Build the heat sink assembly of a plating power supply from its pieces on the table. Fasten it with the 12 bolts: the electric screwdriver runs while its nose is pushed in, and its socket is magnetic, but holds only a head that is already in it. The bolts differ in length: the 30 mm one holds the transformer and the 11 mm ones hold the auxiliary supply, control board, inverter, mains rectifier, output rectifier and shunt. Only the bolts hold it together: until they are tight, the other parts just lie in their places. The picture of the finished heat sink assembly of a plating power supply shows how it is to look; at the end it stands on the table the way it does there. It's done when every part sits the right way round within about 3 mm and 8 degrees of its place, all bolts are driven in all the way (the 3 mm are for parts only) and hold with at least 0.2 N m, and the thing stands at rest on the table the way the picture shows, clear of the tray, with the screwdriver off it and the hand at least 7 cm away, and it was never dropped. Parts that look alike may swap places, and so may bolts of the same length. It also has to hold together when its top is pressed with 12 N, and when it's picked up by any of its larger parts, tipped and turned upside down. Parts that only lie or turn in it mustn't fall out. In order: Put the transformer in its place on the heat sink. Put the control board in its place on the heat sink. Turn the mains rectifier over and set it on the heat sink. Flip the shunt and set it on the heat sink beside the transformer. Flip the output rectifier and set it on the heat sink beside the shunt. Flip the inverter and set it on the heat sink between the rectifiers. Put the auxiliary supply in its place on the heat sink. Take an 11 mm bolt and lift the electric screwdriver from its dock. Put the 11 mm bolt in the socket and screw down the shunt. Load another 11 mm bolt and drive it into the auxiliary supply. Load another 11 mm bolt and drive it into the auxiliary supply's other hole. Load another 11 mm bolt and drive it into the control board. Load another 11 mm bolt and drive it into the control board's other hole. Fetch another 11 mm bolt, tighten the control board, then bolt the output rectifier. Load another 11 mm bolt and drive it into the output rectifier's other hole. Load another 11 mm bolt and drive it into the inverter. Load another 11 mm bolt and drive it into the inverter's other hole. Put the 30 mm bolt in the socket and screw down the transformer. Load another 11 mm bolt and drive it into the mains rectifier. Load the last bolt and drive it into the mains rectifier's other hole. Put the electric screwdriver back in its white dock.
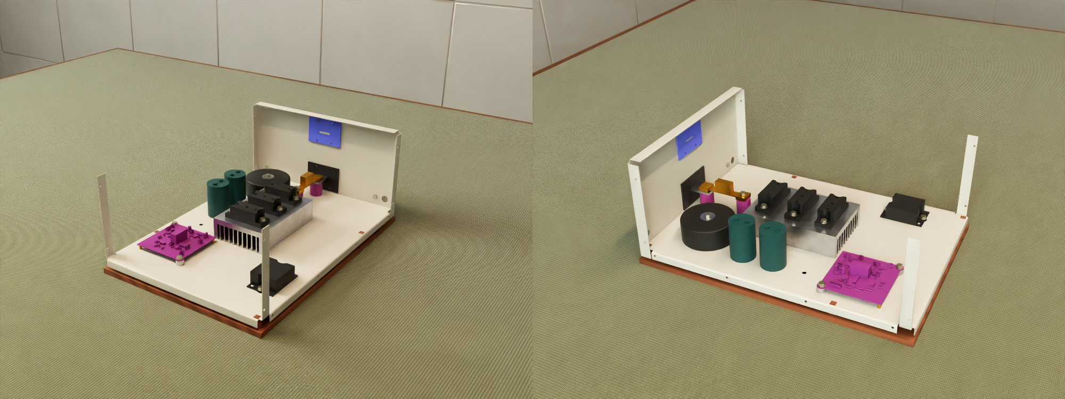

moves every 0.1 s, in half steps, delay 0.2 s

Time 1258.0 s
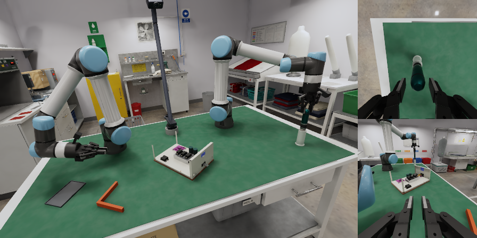C522 R395608429597519512512500401017 L669594476500600497404499471048

L500462500
L500478500
L501492502
hold
L500500500
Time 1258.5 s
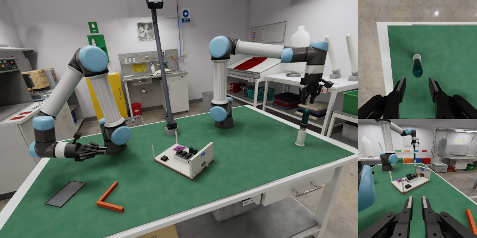C522 R395608429597519512512500401017 L669583476500600497404499471048

hold
hold
hold
hold
hold
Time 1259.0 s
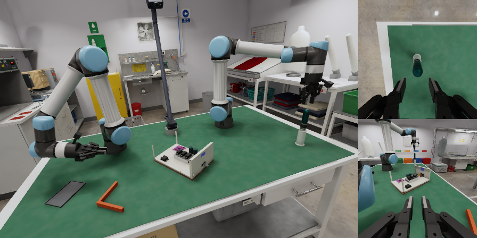C522 R395608429597519512512500401017 L669583476500600497404499471048

hold
hold
hold
hold
hold
